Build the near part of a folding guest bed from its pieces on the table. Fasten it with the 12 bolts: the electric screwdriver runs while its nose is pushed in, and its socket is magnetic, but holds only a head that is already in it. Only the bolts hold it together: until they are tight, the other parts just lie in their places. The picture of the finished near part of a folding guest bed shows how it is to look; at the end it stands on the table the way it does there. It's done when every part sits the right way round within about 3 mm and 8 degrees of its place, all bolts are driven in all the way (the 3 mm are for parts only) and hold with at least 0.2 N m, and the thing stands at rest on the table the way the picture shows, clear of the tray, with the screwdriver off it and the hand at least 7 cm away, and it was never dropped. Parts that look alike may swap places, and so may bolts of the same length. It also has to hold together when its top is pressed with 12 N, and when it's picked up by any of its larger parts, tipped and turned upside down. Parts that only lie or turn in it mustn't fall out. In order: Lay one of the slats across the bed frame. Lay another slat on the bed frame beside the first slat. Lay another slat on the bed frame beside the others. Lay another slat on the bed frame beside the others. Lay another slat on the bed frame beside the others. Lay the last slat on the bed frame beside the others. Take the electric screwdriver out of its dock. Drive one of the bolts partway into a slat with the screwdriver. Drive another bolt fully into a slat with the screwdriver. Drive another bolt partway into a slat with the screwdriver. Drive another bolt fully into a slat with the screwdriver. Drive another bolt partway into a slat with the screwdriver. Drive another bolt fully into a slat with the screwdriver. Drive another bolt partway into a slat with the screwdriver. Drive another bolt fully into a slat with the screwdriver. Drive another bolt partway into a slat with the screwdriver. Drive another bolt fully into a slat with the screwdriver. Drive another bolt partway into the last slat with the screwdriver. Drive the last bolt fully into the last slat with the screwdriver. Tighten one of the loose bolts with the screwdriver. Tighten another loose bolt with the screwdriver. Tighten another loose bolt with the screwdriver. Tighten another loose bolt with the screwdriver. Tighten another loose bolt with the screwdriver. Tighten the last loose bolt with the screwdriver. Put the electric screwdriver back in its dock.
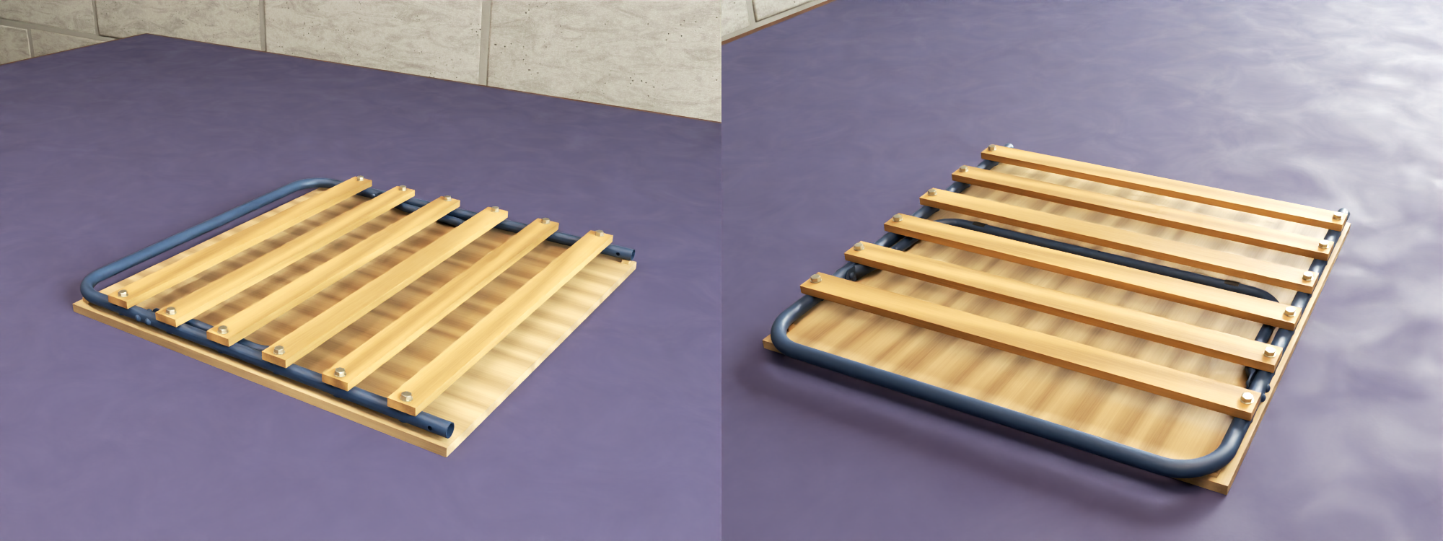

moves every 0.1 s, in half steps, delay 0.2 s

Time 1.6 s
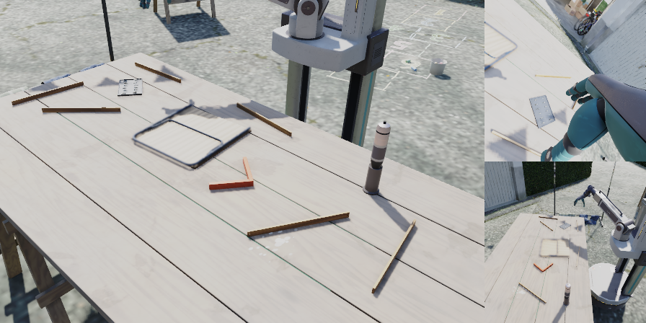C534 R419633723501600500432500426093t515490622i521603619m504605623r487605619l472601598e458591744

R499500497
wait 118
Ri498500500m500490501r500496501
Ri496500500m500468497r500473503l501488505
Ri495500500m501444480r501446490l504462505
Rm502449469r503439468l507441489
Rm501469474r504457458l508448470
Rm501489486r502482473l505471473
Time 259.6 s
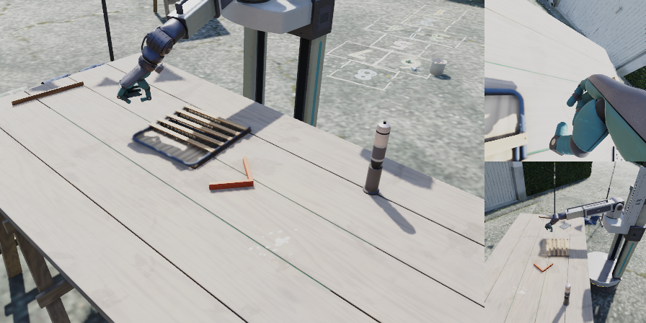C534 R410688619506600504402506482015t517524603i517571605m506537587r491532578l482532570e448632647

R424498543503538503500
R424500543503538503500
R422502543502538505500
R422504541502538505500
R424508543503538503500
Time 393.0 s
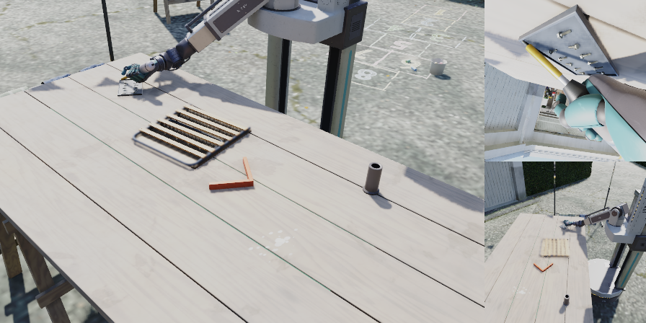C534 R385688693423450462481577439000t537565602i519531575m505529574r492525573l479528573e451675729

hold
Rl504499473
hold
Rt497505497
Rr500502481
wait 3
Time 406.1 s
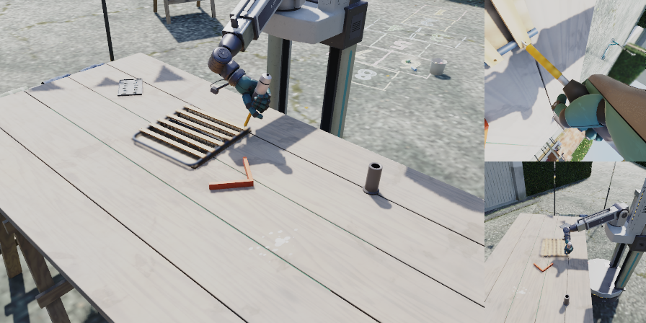C534 R519683590530538412579542545000t536565601i519531575m505529574r492525573l479528573e495642643

hold
Rt498503499
hold
Rr500502483
Ri501501483
hold
hold
hold
Rr499502483
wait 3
R499498502l503499474
R502498501r500502483
hold
R500500500
R500500500m501502485
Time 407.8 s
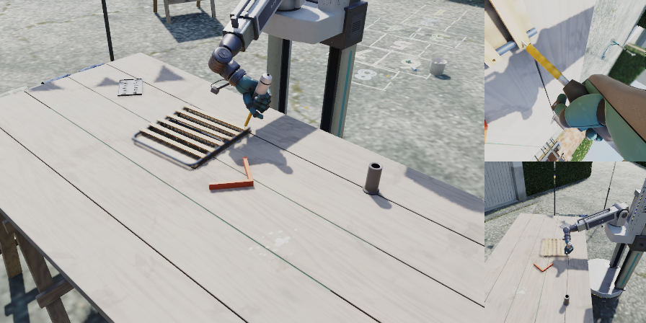C534 R520683590530538412579542545000t537565602i519531575m505529574r491525573l479528573e495642643

Ri500501483
R500500500
R498500499r501502483
R499500497
R497500497
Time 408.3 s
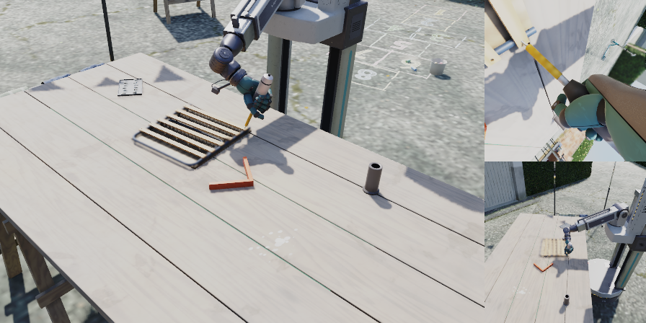C534 R520684590529538412579542545000t536565602i519531575m506529574r492525573l479528573e496642642

R496498499499500496500
R497496503498500495500i501501483l504500473
R494494506494500492500m500502485
R490492509492500487500r500502483
R486490510493500485500
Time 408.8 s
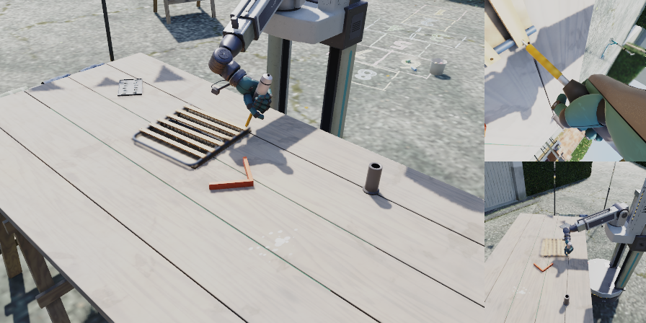C534 R520683590530537412580541544000t537565602i519531575m506529574r492525573l479528573e495642642

R483490507493500485500
R480490508491500484500
R480492510491500484500
R480492510491500484500
R482492511491500484500r499502483
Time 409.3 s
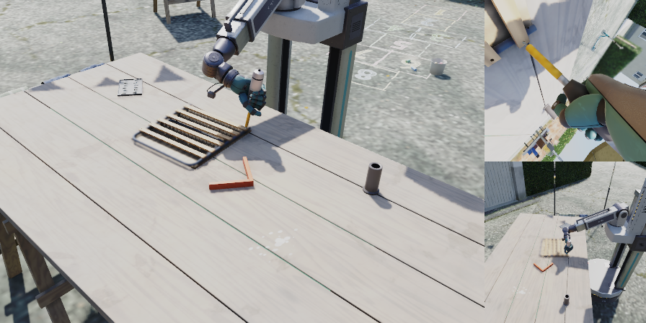C534 R517681592534525409585533541000t537565602i519531575m506529574r492525573l479528573e490646646

R481492512491500484500
R483494513493500485500
R489494509497500490500m500502485
R495496502r500502483
Rl503499474
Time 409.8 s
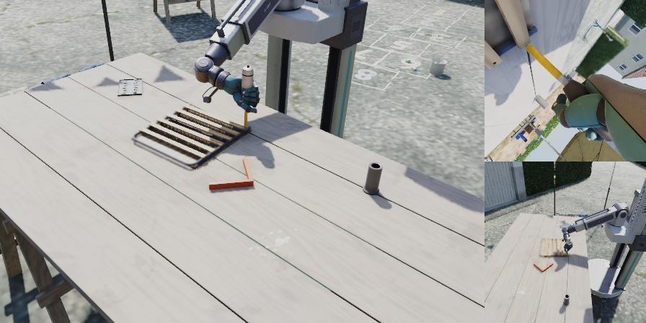C534 R512679595537512408589524538000t537565602i519531575m506529574r491525573l479528573e484652649

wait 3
Rt497504499
R496500501
hold
R497502501
R499504502t497504497
R501502504
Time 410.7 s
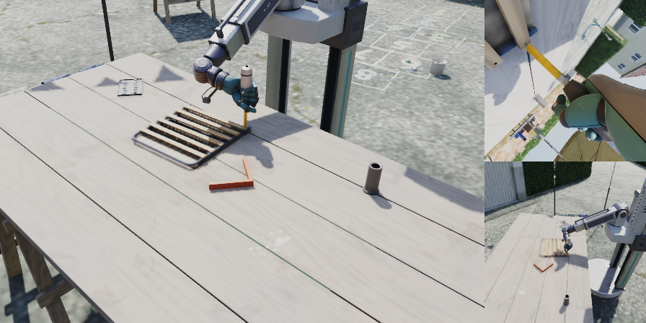C534 R512679595537511408589523538000t536565603i519531575m506529574r492525573l479528573e483653649

R501500504
R499500502r501502483l504500473
R496502499t498504498
R494502494
Rr500502483
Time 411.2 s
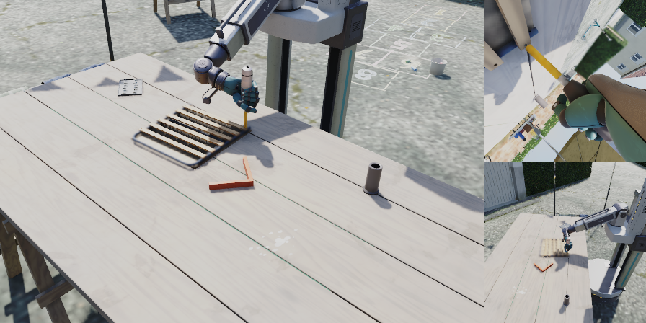C534 R512679595537511408589524539000t536565602i519531575m505529574r492525573l479528573e483653650

R496500501
R498500506
R497500508
hold
R497500501
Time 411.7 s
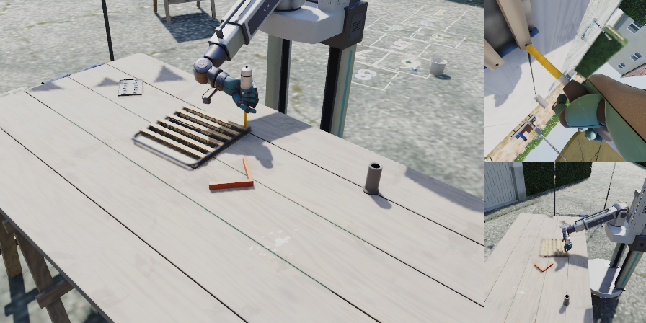C534 R512679595537512408589523538000t536565602i519531575m505529574r492525573l479528573e483653649

R499500497
R501500496
R501500496
R497500501
R494500504
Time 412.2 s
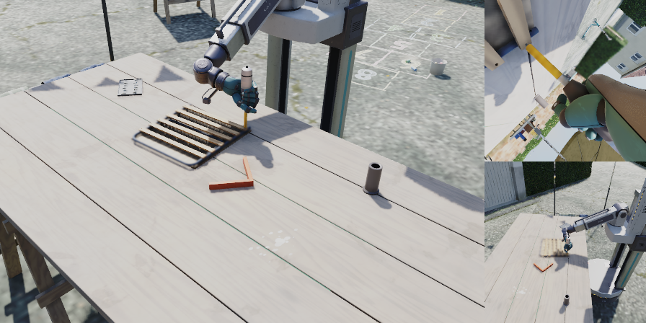C534 R512679595537512408589523539000t536565602i519531574m505529574r492525573l479528573e483653649

R492500504l503499474
R493500502
R497500501
R502500501
R504500501
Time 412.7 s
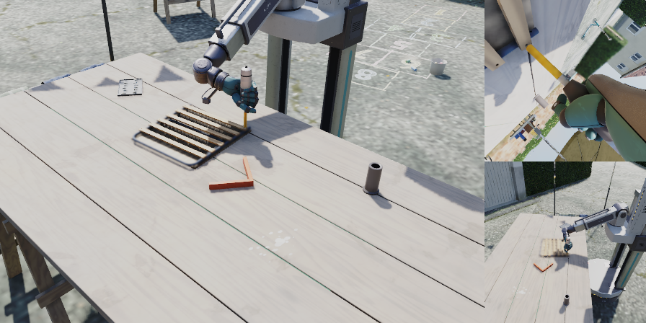C534 R512679595537512408589523539000t536565602i519531574m505529574r492525573l479528573e482653649

hold
R497500501
R494500500
R492500499
hold
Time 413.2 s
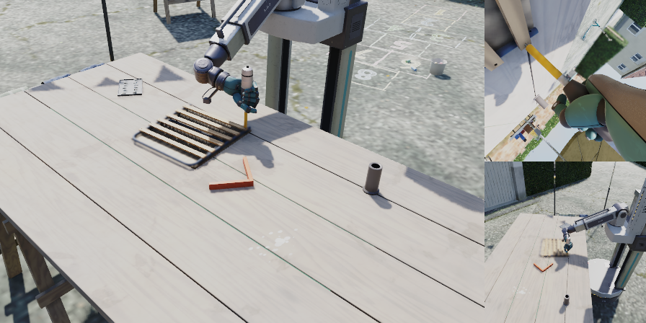C534 R512679595537512408589524539000t536565602i519531574m505529574r492525573l479528573e483653649

Rl504500473
R499500502r499502484
R501500504
R501500504
R497500501
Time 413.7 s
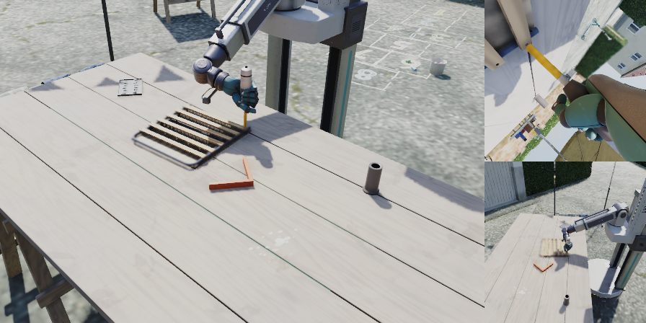C534 R512679595537512408589523538000t536565602i519531574m505529574r492525573l479528573e483653649

Rt499504498m500503486
Rr500502484l504500473
hold
hold
hold
Rr501502484
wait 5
Rr500502484
Rt498505497l503499474
hold
R498502499
Rt497504498m500502485
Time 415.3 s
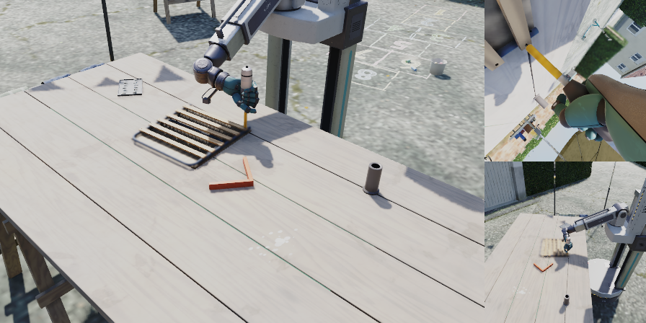C534 R512679595537512408589524539000t537565602i519531574m505529574r492525573l479528573e483653649

R498502499
R498502499
hold
R498502499r499502484
R498504499
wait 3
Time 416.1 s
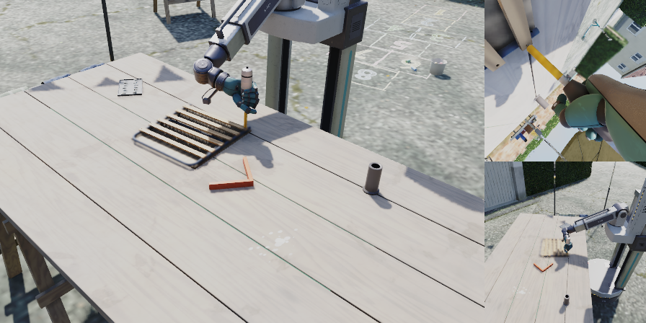C534 R512680595537512408589523539000t536565602i519531574m505529574r491525573l479528573e483653649

Rm501502486l504500473
Rr500503484
hold
R497504501
hold
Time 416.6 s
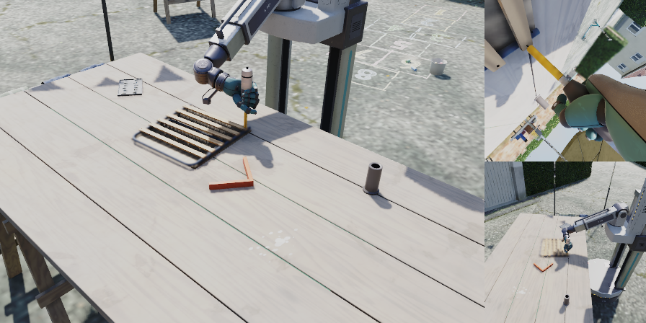C534 R512680595537513408589523539000t536565602i519531574m506529574r491525573l479528573e483653649

Rr501502484
hold
hold
Rr500502483
hold
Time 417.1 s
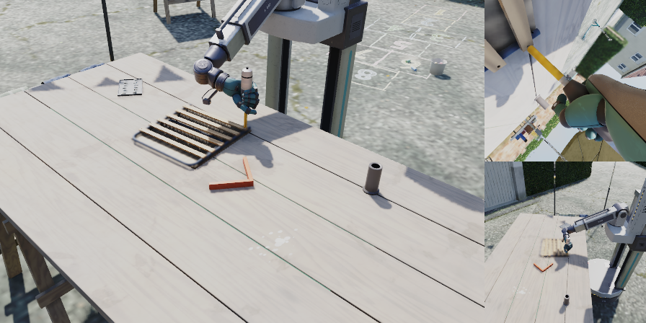C534 R512680595537513408589524539000t536565602i519531574m506529574r492525573l479528573e483654649

R498504499
Rm500502485
hold
hold
hold
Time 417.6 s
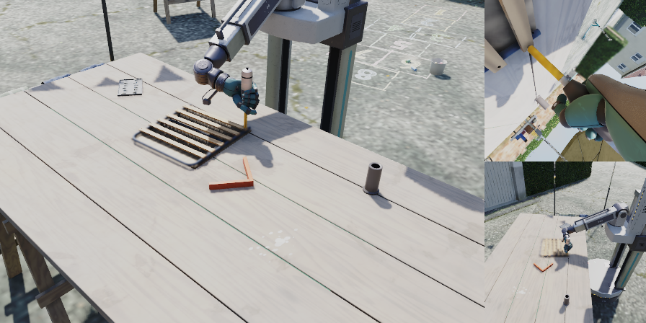C534 R512681595537513408589523539000t536565602i519531574m506529574r492525573l479528573e483654649

hold
hold
hold
hold
hold
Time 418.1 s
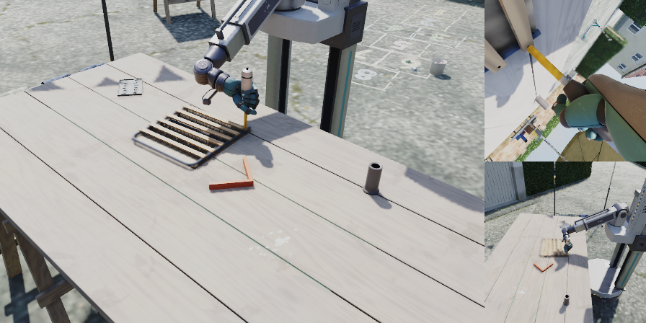C534 R512681595537513408589523539000t536565602i519531574m506529574r492525573l479528573e483654649

R497500501
R495498502
R497498501499500502500
R505502498505500510500
R513506492512500519500r500502482
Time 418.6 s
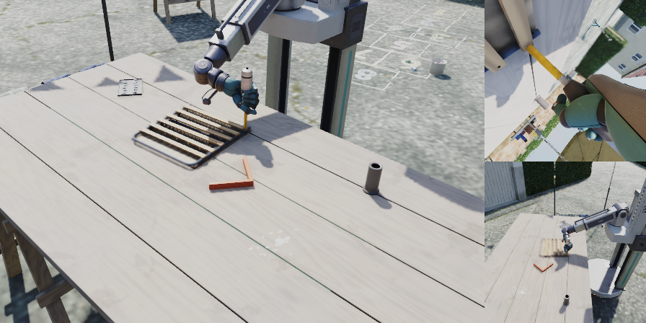C534 R512680595537512408589524539000t536565602i519531574m506529574r492525573l479528573e483654649

R519506488517500525500t498504498
R521506488517500529500
R521506488517500529500
R521506488517500529500
R519512488519500530500
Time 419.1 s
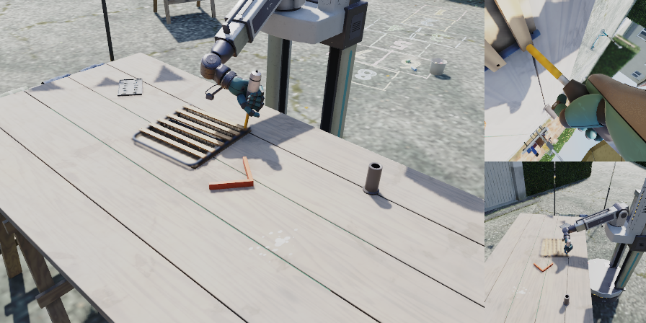C534 R516683592534527410584534542000t536565602i519531574m506529574r492525573l479528572e489647646

R516514491520500528500
R508510494513500517500m500501486l503499474
R503502499
hold
hold
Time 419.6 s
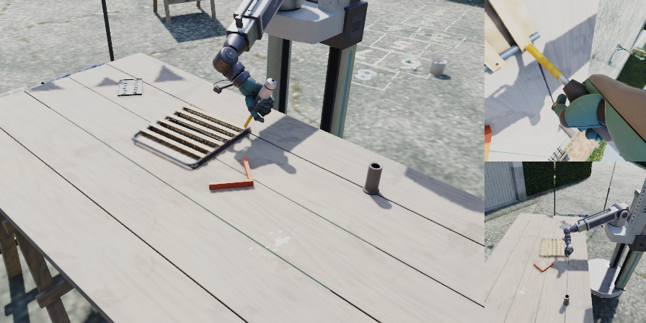C534 R521687590526546415575546547000t536565602i519531574m506529574r492525573l479528573e499641640

Rt498504497
hold
hold
hold
hold
Rr499502482
Rt498503499l504500473
hold
hold
hold
hold
Rr500502481
hold
hold
hold
Rr500502481
hold
hold
Rr501502481
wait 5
Rr500502481
Rl503500474
hold
hold
hold
R497496501
R497484501r499502481
R495468502500502500500
R475456512498510499500
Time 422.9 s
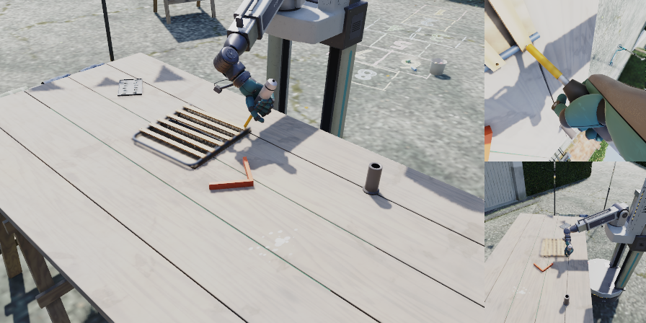C534 R521687590525546415575546547000t536565602i519531574m506529574r492525572l479528573e499640640

R448448522496518501500
R425450527494524500500
R413456525494528500500m500502487
R405464518494530500500r500502481
R401470510494530500500
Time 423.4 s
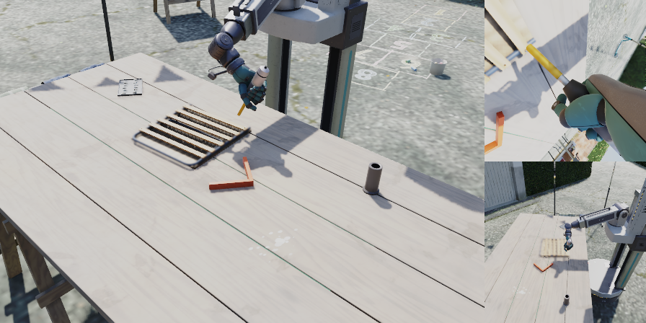C534 R511676593516543411580548537000t536565602i519531574m505529574r491525572l479528572e495632648

R399474510493528502500
R398476513493528502500
R398478520493528502500r501502481
R401480523494528500500
R404484528494528500500
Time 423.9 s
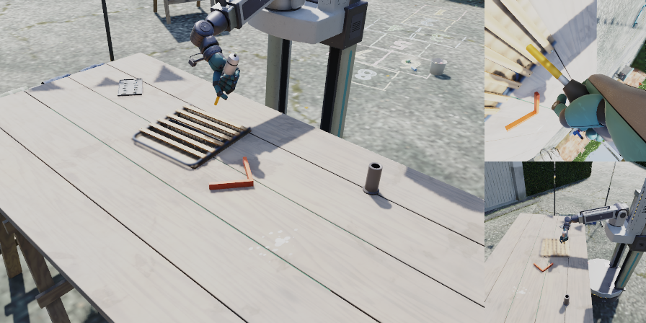C534 R486668597493537407586550513000t536565602i519531574m505529574r492525572l479528572e482628658

R404486532494530500500
R402488538493530502500
R403488541493528502500
R405488543494528500500
R406488546494528500500r500502481
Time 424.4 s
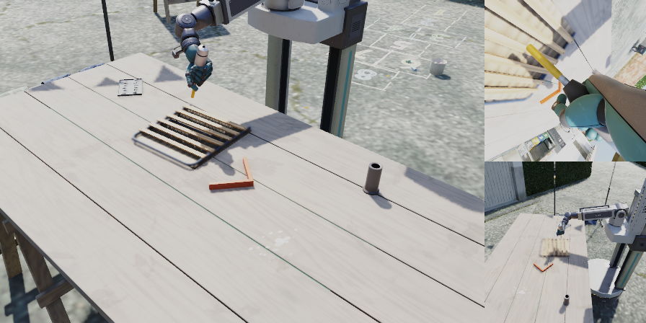C534 R460664605470531410586550488000t536565602i519531574m505529574r492525572l479528572e470627668

R410492552496528501500
R413494557496530501500i500501484
R416496560494530500500m500501487
R417498562494530500500
R421500564494528500500
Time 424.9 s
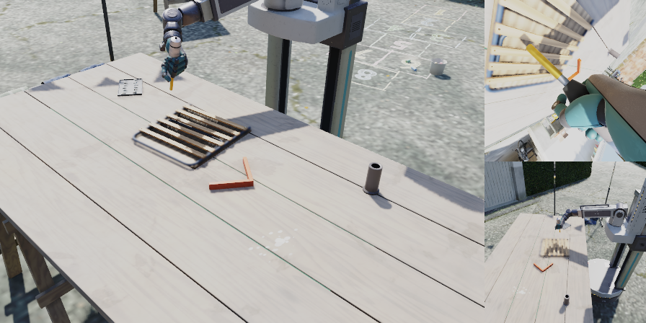C534 R436661618449525418580548465000t536565602i519531574m505529574r492525572l479528572e460627681

R422500566494530500500
R425502569494530500500l504500473
R428504573494530500500r499502481
R430506575494532500500i501501484
R433508578494532500500t497504498
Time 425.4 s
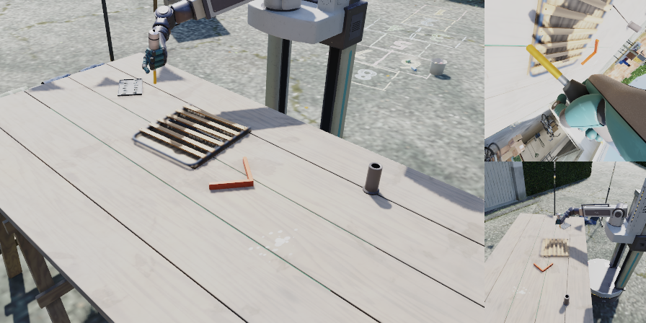C534 R415661635430519432568545442000t536565602i519531574m505529574r492525572l479528572e454629694

R437512580494532500500
R440514581494534500500
R443518584492534499500
R447520585492534499500t498504498r500502481
R453526587492536499500
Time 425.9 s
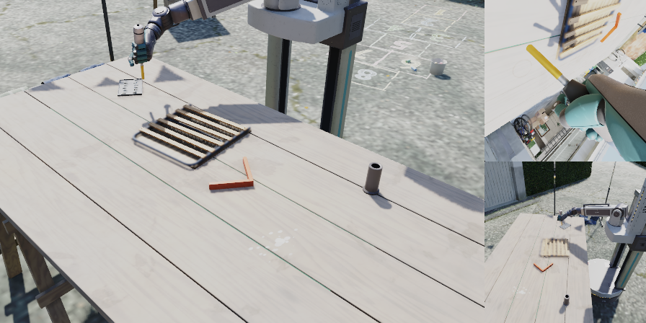C534 R397663656413515452549540423000t536565602i519531574m505529574r491525572l479528572e450634707

R459530587492536497500l504500474
R463532589492536497500r501502482
R466534588494536500500
R466540586494538500500l503500474
R463544582492536497500l504500474
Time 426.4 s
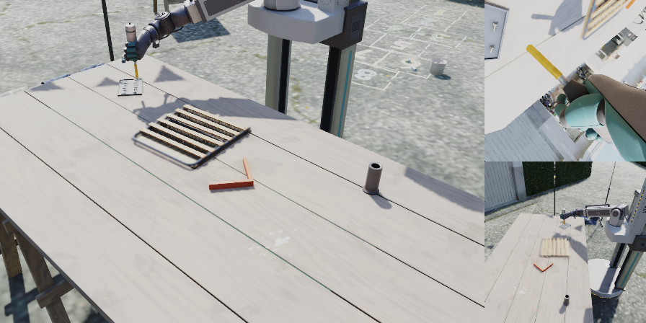C534 R385669680403512479524532408000t536565602i519531574m505529574r492525572l479528572e450642719

R461544569492532497500l503500474
R463540553494526498500
R471532534496518499500m501501488
R478522522499512497500r500502481
R485514514501508498500
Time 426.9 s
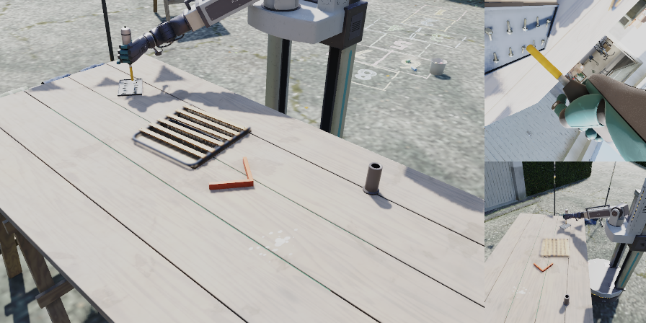C534 R375679701401511506497526403000t536565602i519531574m505529574r492525572l479527572e448652726

R490508509501506498500
R496504505
R500502500499502497500
R501500498
R499498497499500497500
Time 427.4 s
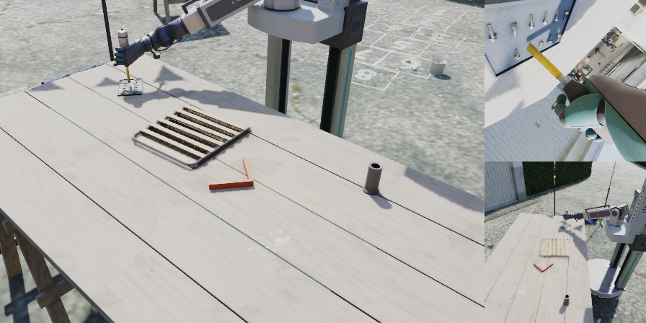C534 R371683705401511513490525404000t536565602i519531574m506529574r492525572l479527572e445655727

R499498497l504500474
hold
Rm500501489
Rr499502481
Rl505500475
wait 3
Rl504499475
Rr500502481
Rt498505497
Ri500501484
hold
Rl504500475
R498500499
R489500502
R479500505m500501490
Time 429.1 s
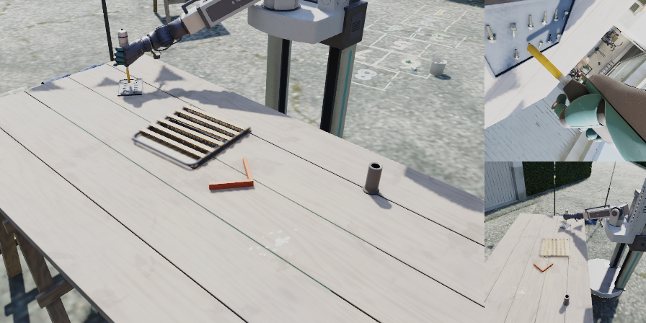C534 R371683705402511513490524403000t537565602i519531574m506529574r492525572l479527572e445655727

R477500507
R478502507501498496500
R486504504
R494506500501500498500l503499475
R499508497
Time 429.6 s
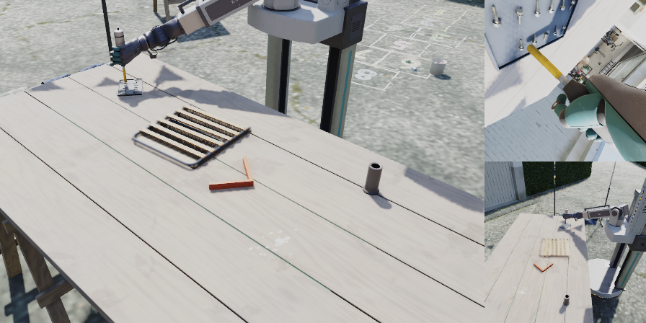C534 R367683707402512513491524404000t537565602i519531574m505529574r492525572l479527572e441656728

R501508498
Ri501501485
Rl504500475
Rr501502481
hold
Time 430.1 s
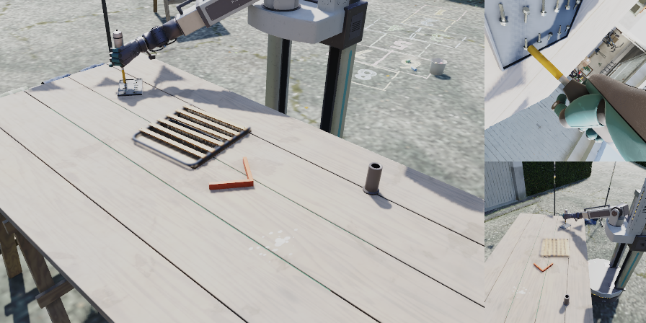C534 R366684707402512513491525404000t537565602i519531574m505529574r492525572l478527572e440657728

hold
Rl504500475
Rr500502481
hold
Rm501500491
hold
R499502497500496500500
R498502493500486500500
R497502490500476500500
R498502489499468502500
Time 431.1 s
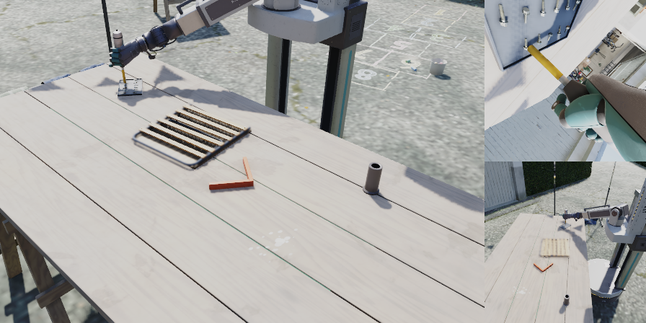C534 R366684707401513512492525403000t537565602i519531574m506529574r492525572l479527572e440657729

R498502489499464502500
R498502487500462500500
R498502487500462500500
R498502487500462500500
R499500489498462499500i500501485
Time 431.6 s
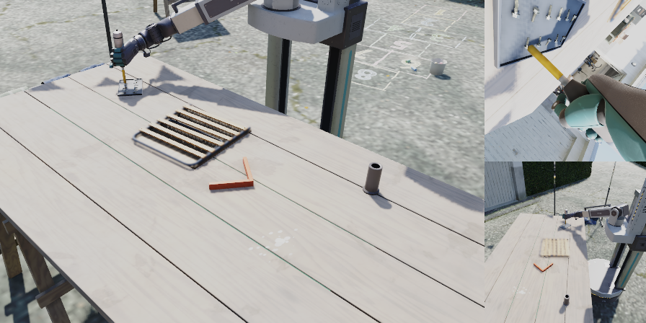C534 R366684703402513485518525405000t537565602i519531574m506529574r492525572l479527572e433657736

R500500487498462499500
R502500488500462500500
R502500488500462500500t498506497m500500491
R503500491500462500500r499502481
R503500491500462500500
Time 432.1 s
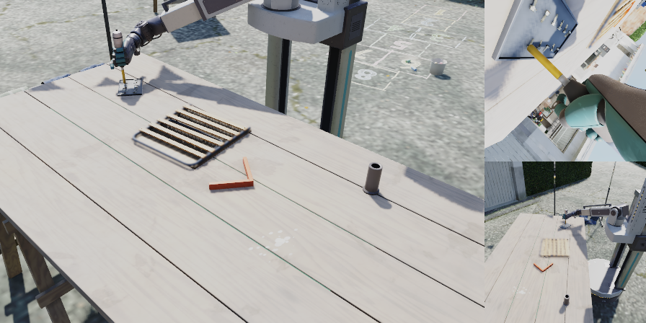C534 R368685699412512454548524416000t537565602i519531574m506529574r492525572l479527572e421658743

R505500491500462500500t498505497
R505500491500462500500r500502481l505500475
R505500493500464500500
R506500494500466500500
R506500494500468500500l504500475
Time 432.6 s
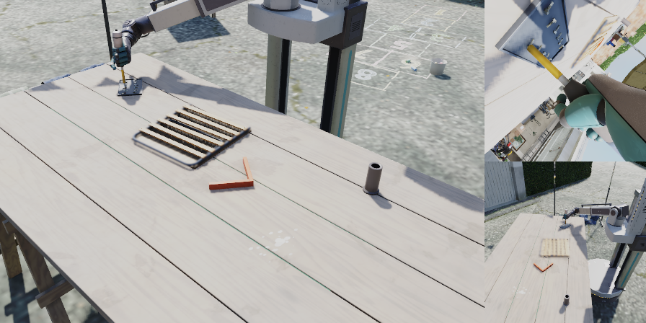C534 R370685696432512428573524436000t537566602i519531574m506529574r491525572l479527572e407659748

R506500494500470500500m500501492
R506500496500472500500
R506500496500476500500
R503500497501482498500
R501500496501490498500
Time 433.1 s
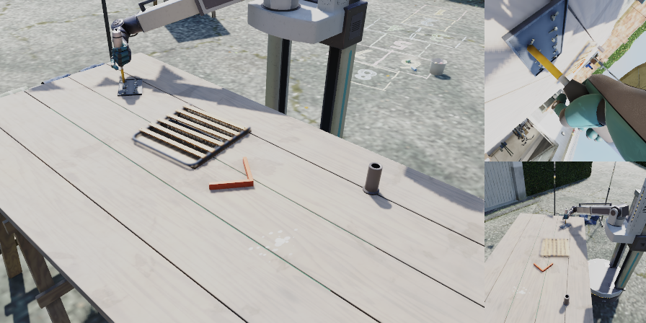C534 R373684695454511412587524458000t537566602i519531574m505529574r492525572l479527572e396660748

R499500497500496500500i501501485
hold
Rt497504498
hold
Rr501502481l503500475
hold
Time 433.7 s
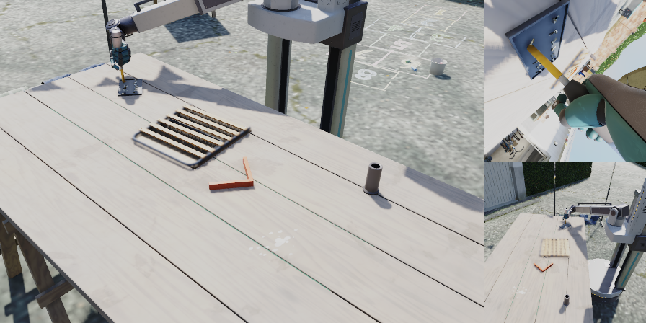C534 R374684694462512408591524465000t536566602i519531574m505529574r492525572l479527572e392660748

hold
Rr500502481
hold
hold
Rm500500493
Rl504500475
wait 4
R500498500
R499492502500506500500
R499486504500514500500
R497488508502524501500t498503498i501502486
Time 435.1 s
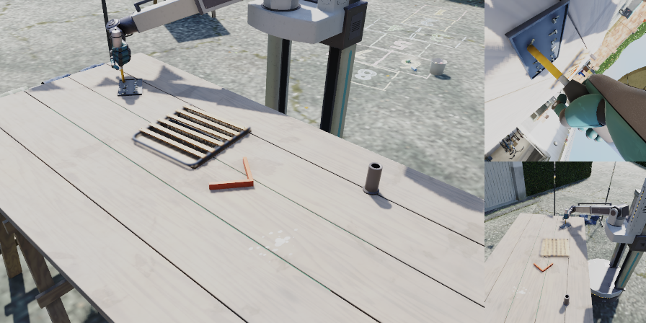C534 R374684695461511409590524465000t536566602i519531574m505529574r492525572l479527572e392660748

R497494509502532501500
R496498511502536501500
R497498509503538499500
R497498509503538499500i500501486
R497498509502536501500
